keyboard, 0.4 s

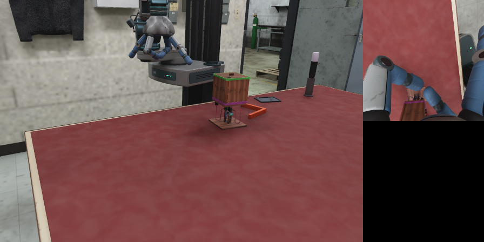R -79 162 1020, -1 100 0, 49 1 87, 7, tips 0 -13 127, 124 0 138, 0 13 127, -124 0 138. Base. Camera 1169, 1 36 93, 100 -2 0

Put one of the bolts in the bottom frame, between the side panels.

> d88 f4 s4 q11
